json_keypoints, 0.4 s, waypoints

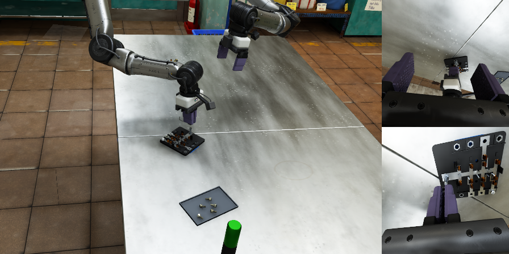R 514 88 72, 8 7 -99, 67 -74 0, 4. L 387 248 234, 5 -14 -99, 95 31 0, 94. Base. Camera 1637 -202 867, -79 21 -58, 19 98 9
{"right": {"points": [504.3, 79.9, 191.6, 505.9, 97.1, 72.3, 522.0, 79.4, 72.3]}, "left": {"points": [381.5, 265.4, 352.3, 441.5, 265.7, 233.8, 333.1, 230.8, 233.5]}, "base": [0.0, 0.0, 0.000]}

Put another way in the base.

{"right": {"points": [502.0, 79.3, 190.7, 504.7, 95.0, 71.4, 518.2, 80.2, 71.4]}, "left": {"points": [379.3, 264.8, 351.7, 439.1, 265.1, 233.1, 330.8, 230.2, 233.0]}, "base": [43.4, 0.5, 0.000]}
